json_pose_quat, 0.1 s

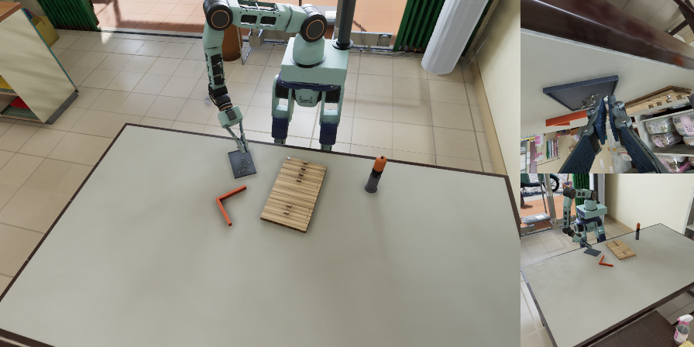R 375 -217 37, 64 54 -55, -65 76 -1, 6. Base. Camera 1201 130 1025, -57 -20 -80, -23 97 -8
{"arm": {"position": [0.375, -0.217, 0.037], "rotation": [0.447, -0.304, 0.826, 0.160], "gripper": 0.006}, "base": [0.000, 0.000, 0.000]}

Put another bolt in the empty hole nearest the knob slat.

{"arm": {"position": [0.377, -0.207, 0.057], "rotation": [0.434, -0.303, 0.834, 0.154], "gripper": 0.005}}
